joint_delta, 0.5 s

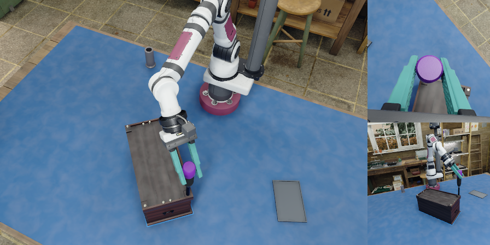R joints 4 21 88 22 62 90, 507 88 309, 40 48 -78, 77 -64 0, 35. Camera 835 221 1068, -51 -24 -82, -42 91 0

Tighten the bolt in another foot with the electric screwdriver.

R504498491497511499490
